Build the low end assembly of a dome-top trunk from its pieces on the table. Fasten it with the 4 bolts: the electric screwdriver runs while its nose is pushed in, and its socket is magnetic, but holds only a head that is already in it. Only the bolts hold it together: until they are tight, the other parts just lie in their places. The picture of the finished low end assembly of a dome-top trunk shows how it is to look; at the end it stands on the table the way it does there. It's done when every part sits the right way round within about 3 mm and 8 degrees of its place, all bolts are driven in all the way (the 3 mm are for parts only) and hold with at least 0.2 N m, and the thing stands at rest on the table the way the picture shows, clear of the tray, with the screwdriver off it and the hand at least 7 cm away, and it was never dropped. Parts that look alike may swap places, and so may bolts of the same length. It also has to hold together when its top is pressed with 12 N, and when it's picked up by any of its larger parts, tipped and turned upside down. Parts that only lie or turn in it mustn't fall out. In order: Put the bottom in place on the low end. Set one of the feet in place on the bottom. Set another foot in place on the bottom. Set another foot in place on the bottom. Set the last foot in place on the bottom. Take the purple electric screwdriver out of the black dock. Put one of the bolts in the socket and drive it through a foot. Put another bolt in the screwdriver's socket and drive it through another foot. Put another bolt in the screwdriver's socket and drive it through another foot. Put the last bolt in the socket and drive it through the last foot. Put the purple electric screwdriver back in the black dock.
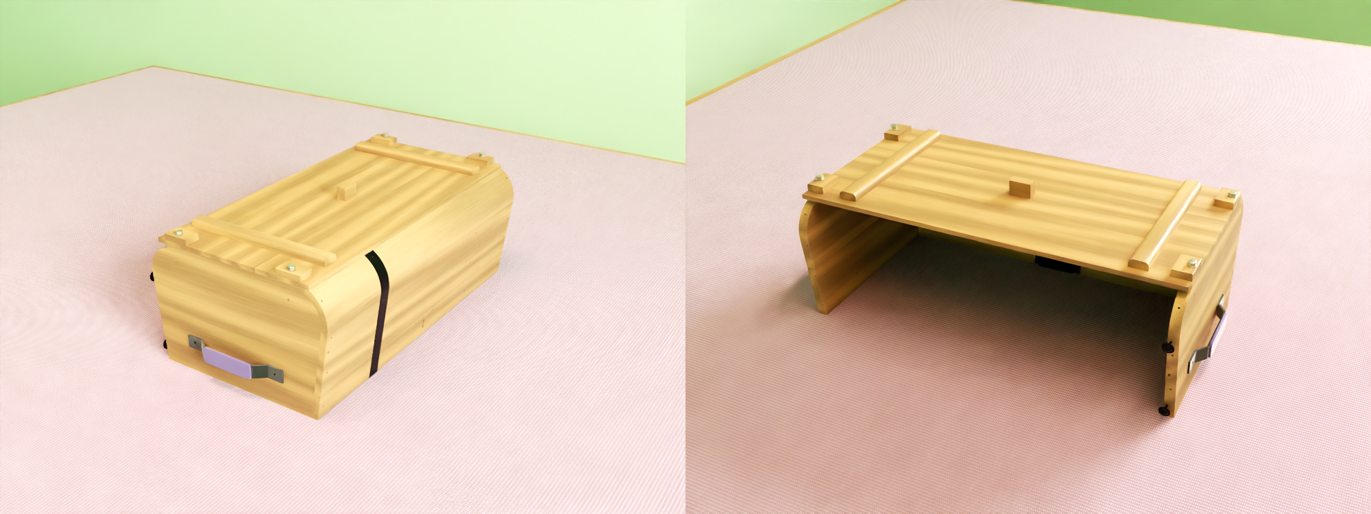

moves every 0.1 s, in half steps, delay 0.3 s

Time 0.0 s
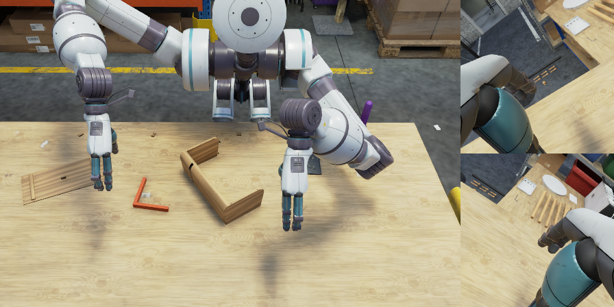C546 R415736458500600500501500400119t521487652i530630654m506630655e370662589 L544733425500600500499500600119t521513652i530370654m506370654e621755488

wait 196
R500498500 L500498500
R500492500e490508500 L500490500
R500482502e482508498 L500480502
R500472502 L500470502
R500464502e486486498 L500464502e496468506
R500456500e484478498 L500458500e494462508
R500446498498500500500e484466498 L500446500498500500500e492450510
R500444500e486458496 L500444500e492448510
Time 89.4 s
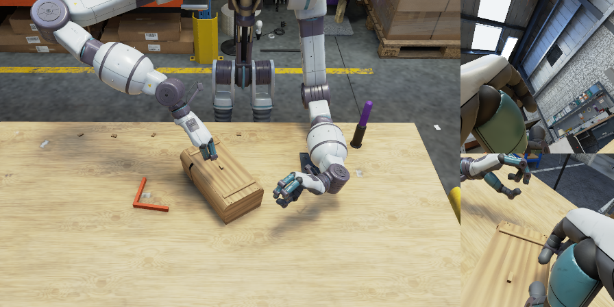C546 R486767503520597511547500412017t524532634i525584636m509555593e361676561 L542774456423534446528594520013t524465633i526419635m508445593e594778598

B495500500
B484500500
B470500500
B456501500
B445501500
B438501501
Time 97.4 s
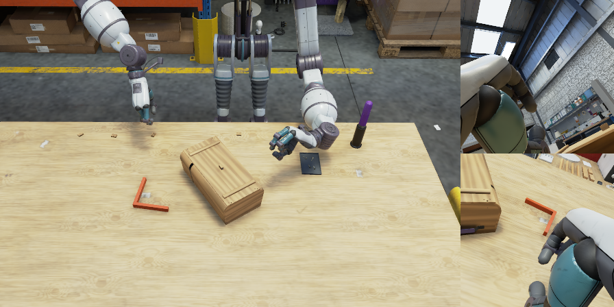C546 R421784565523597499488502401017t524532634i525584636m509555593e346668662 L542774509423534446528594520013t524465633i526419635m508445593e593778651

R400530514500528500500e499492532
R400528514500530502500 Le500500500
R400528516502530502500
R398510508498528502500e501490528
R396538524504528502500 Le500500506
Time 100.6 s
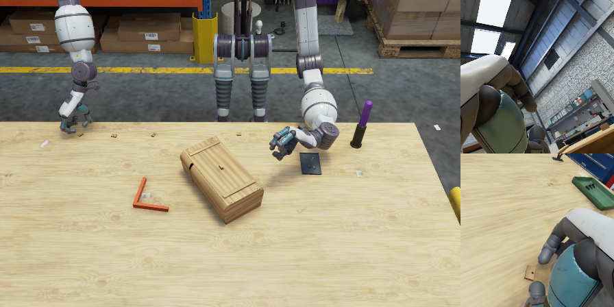C546 R343812576515598485423502436017t524532634i525584636m509555593e346667669 L542774509423534446528594520013t524465633i526419635m508445593e593778651

R500520488
R500518496
R502516498
R502510500
hold
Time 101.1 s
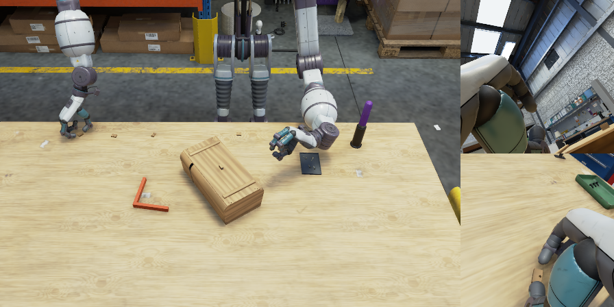C546 R344816573515598486423503437017t524532634i525584636m509555593e346670664 L542774509423534446528594520013t524465633i526419635m508445593e593778651

Rt501500500
hold
Rt501499500
hold
R502502500
Rt500502500i500498501
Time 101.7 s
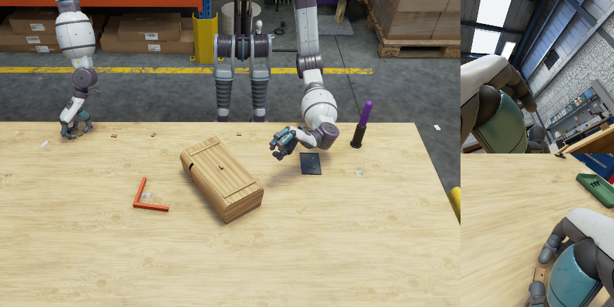C546 R344817573515598485422502437017t525532633i526584635m509555593e346670663 L542774509423534446528594520013t524465633i526419635m508445593e593778651

Rt499505500i500496500
R500502500i500495500
Rt500503500i501496500
Ri500496500
Rt500501500i500496500
Rt500502500
Rt500503500
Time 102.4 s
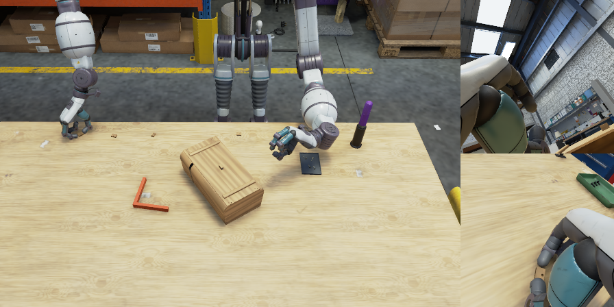C546 R344817573515598485422502437009t524537633i526579635m509555593e346670663 L542774509423534446528594520013t524465633i526419635m508445593e593778651

Rt500503500i500500501
Rt500500499i500499500m500500499
Rt500501499i500497499m500499496
hold
Rt500503500i500496499m500500496
Rm500500496
Rt500503499m500500496
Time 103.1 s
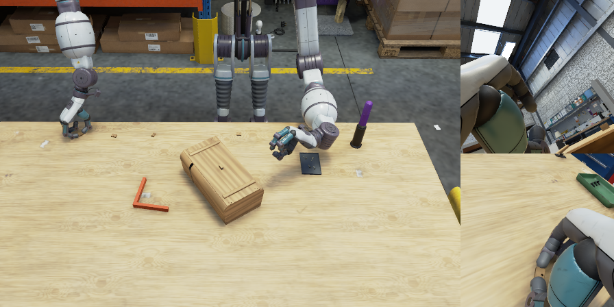C546 R344817573515598485422502437006t524538633i526576635m509554590e346670663 L542774509423534446528594520013t524465633i526419635m508445593e593778651

Rm500500496
Ri501496498m500500496
hold
Rm500501498
hold
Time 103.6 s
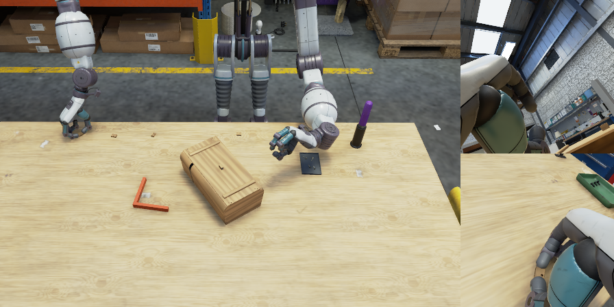C546 R344817573515598485422502437006t524539633i526576635m509554583e346670663 L542774509423534446528594520013t524465633i526419635m508445593e593778651

Rm500501499
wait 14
Rt501503500
hold
hold
hold
hold
hold
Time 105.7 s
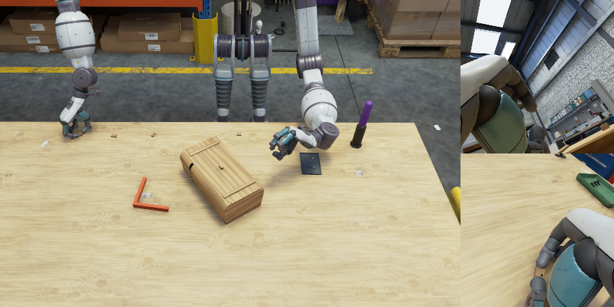C546 R344817573515598485422502437006t525539633i527575635m509555581e346670663 L542774509423534446528594520013t524465633i526419635m508445593e593778651

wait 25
Rt500502500
hold
hold
hold
hold
hold
hold
hold
hold
hold
hold
R502496500 L498500500500502498500
R502484500 L496498500502502494500
R500472500t500503499i500496498 L492494500504506486500
R500464500t500504499 L488490502508508480500
R516460496500502500500 L484488502509512474500
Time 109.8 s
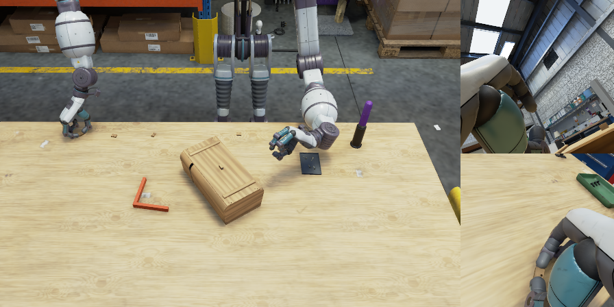C546 R344815573515598485422502437006t525538634i527575635m509555581e346670664 L542774509424537447531593520013t524465633i526419635m508445593e595778651

R542460485502504500500 L482488502509514472500
R569464473502504500500t500504498 L482486500509514470500
R587468464500504500500 L480488500511514468500
R597470462500504500500 L478490500511514468500
R601472464500504498500 L478488502511514468500
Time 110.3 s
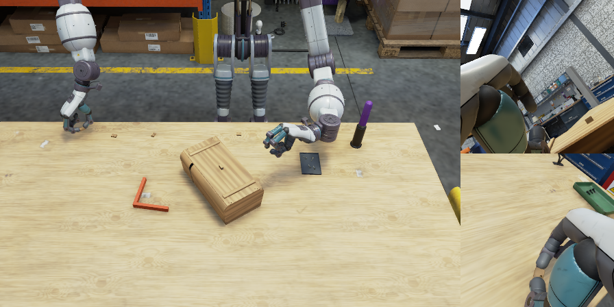C546 R354805569514598485421502439006t524538634i527575635m509555581e346667668 L537771510430559459555581522013t524465633i526419635m508445593e610772645

R599472464500504498500 L478488502511516468500
R597470464502506500500 L478488502511516468500
R599470460e507516444 L476490502511516468500
R599472462500504500500 L476490500509514468500
R599470460500504500500 L476490498509514468500
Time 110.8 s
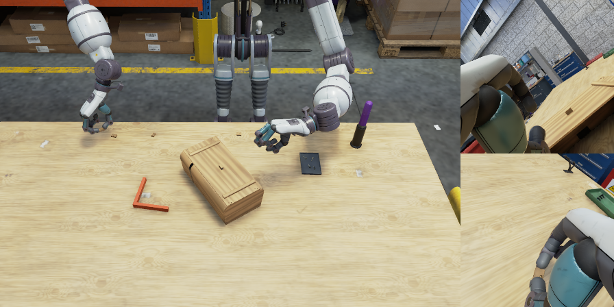C546 R377797561514598484418503442006t524538634i527575635m509555581e346670660 L533770511444578472576561521013t524465633i526419635m508445593e623762631

R599474464502506500500 L476494500511514468500
R597472460e518516420 L474492501511514468500
R599472460500504500500 L474490501511514468500e495456426
R597472462500504500500 L474494503511514468500
R597472464500504500500 L474490501511514470500
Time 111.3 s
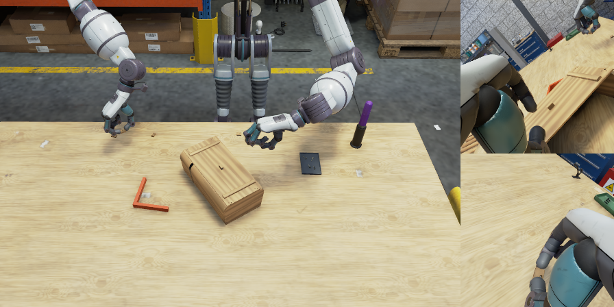C546 R402790551513598484416503446006t524538634i527575635m509555581e349674643 L527769512467593485593535515013t524465633i526419635m508445593e625751614

R597474466502506500500 L474494503511514470500
R597472464e542514407 L478496500509512472500
R597470460500504500500 L482494500508510478500
R597470460500504500500 L488496500506508484500
R599476462500506500500e558514409 L494498502
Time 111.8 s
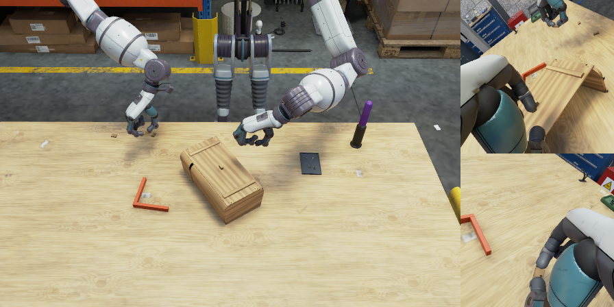C546 R430782540513598484414503450006t524538634i527575635m509555581e358679621 L522768513495600498600505504013t524465633i526419635m508445593e620741596

R599482462
R599488462500504500500 L500500500500500500500
R595496466502504500500e570520417
R575506473
R550520481500502500500
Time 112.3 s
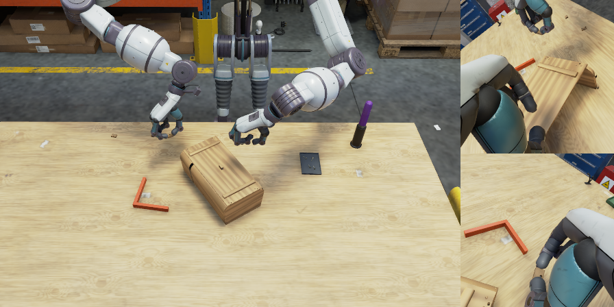C546 R455777531512598483411503454006t524538634i527575635m509555581e373683598 L521767513500600500600500502013t524465633i526419635m508445593e617738592

R524534490i500497499
R508534496
R500526500e508508496
R500514502
hold
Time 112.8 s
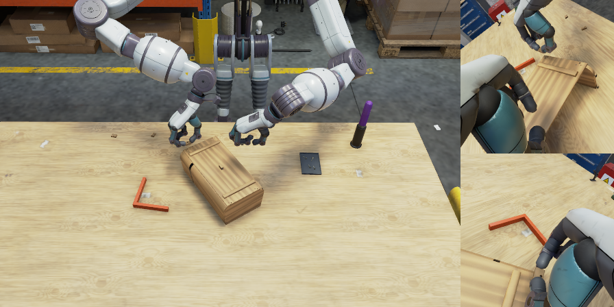C546 R465783527512598483411503455006t524539634i527575635m509555581e384689587 L521767513500600500600500502013t524465633i526419635m508445593e617738592

hold
hold
hold
hold
hold
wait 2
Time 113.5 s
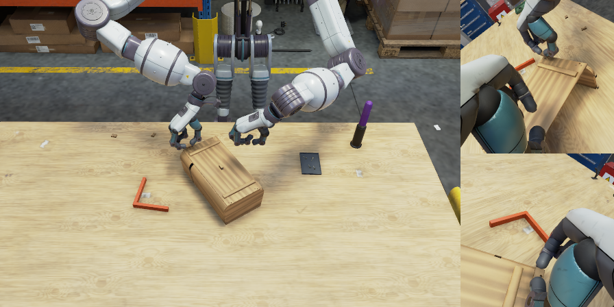C546 R465784527512598483411503455006t524539634i527575635m509555581e384689587 L521767513500600500600500502013t524465633i526419635m508445593e617738592

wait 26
Rt500504498
hold
hold
hold
hold
hold
hold
hold
hold
hold
hold
hold
hold
hold
Rt501504498
hold
hold
hold
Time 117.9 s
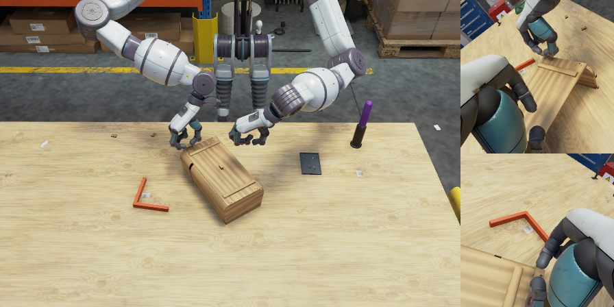C546 R465784527512598483411503455006t524539633i527575635m509555581e384689587 L521767513500600500600500502013t524465633i526419635m508445593e617738592

hold
Rt500504498
hold
hold
hold
hold
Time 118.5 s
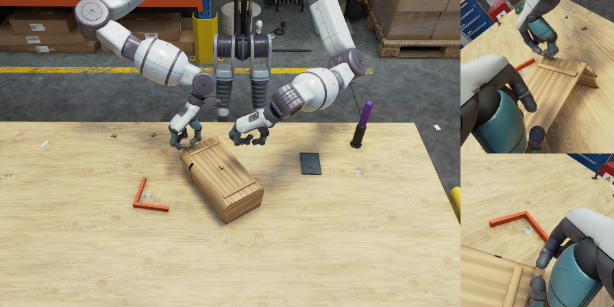C546 R465784527512598483411503455006t524539633i527575635m509555581e384689587 L521767513500600500600500502013t524465633i526419635m508445593e617738592

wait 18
R498500500500500498500
R498504498502498496500
R496508498504496494500
R496510498504494490500
R498512500504494490500
R498512500504496494500
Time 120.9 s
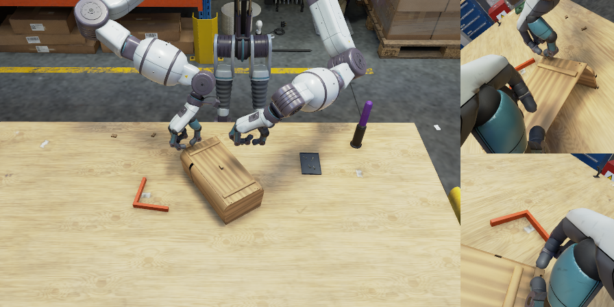C546 R464785527514598485412506453006t524539633i527575635m509555581e383689588 L521767513500600500600500502013t524465633i526419635m508445593e617738592

R500512500
R500510500
R502508500
R500504500
hold
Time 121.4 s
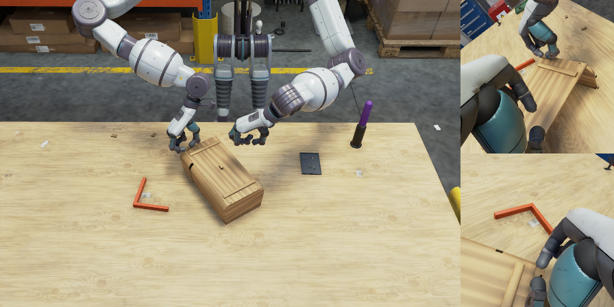C546 R464788527519597487413511451006t524539633i527575635m509555581e381690590 L521767513500600500600500502013t524465633i526419635m508445593e617738592

hold
hold
hold
hold
hold
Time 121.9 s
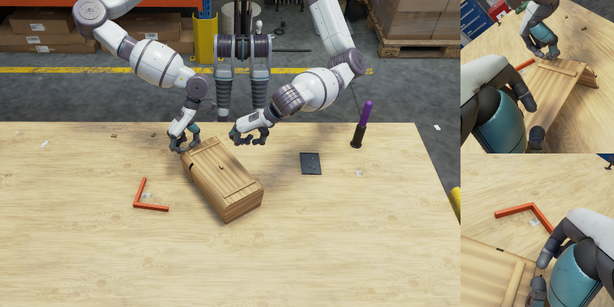C546 R464789527519597487413511451005t524539633i527574635m509555581e381690590 L521767513500600500600500502013t524465633i526419635m508445593e617738592

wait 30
Rt500503499
Rt500501500i500499500
Rt500499500i500501500
hold
Rt500498500i500502500
hold
Rt500496500i499504500
Rt500495500i499509500m500499504
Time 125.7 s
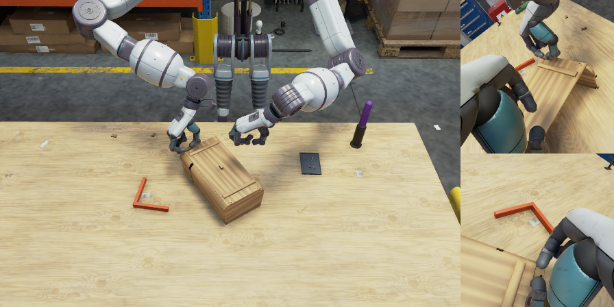C546 R464789527519597487413511451007t524538633i527575635m509555581e381690590 L521767513500600500600500502013t524465633i526419635m508445593e617738592

Ri499509500m500500507
Rm500500508
Ri499502501m500500507
Ri500499500
Ri500498500m500500503
hold
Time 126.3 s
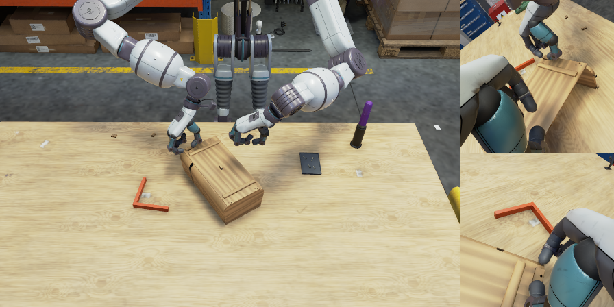C546 R464789527519597487413511451017t524533633i526585635m509555589e381690590 L521767513500600500600500502013t524465633i526419635m508445593e617738592

hold
Rt500501500
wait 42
R500496500 L500502506t500502500i500497500
R500488500 L500506520502500500500t500503500
R498482500 L499512538504498500500t500502500
R498480500 L495520562506498500500
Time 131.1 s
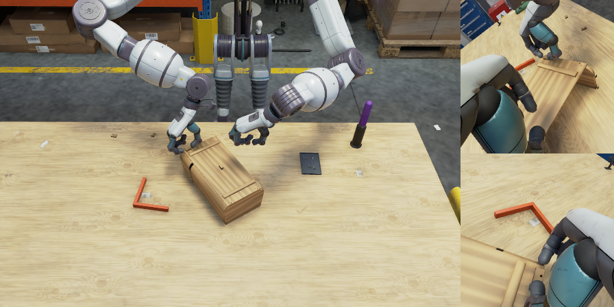C546 R464789527519597487413511451015t524533633i526583635m509555593e381690590 L521767513500600500600500502013t524465633i526419635m508445593e617738592

R500482500 L494528580508498498500
L496536594508496498500
L498540598510496500500
L498550596510496500500
L496558588510496500500
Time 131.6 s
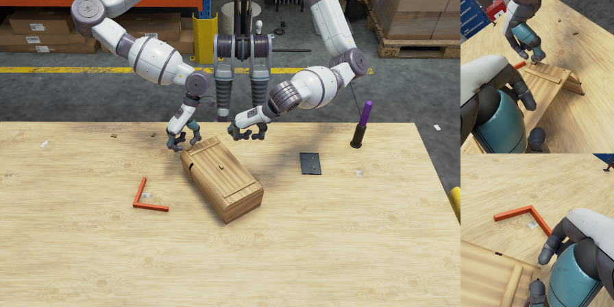C546 R464784527519597487413511451015t524533633i526583635m509555593e380688591 L520772527501600504600499503017t524468633i526416635m508445593e622744601

L494564582510496500500
L496568580510496500500
L494570582510498500500
L494572582510498500500
L496570578508496500500
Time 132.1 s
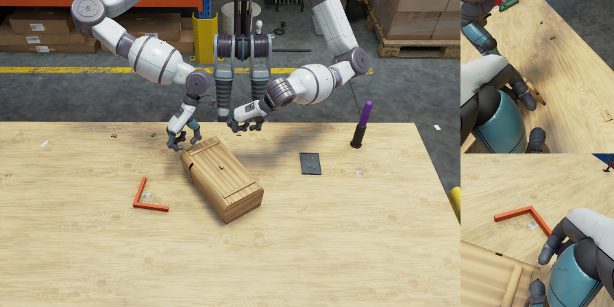C546 R464784527519597487413511451015t524533633i526583635m509555593e380688591 L519786551501599512600498507017t524468633i526416635m508445593e628752617

L497566568508496500500
L495558550506498500500
L495550530504498500500
R500500500 L496542514
L498532504
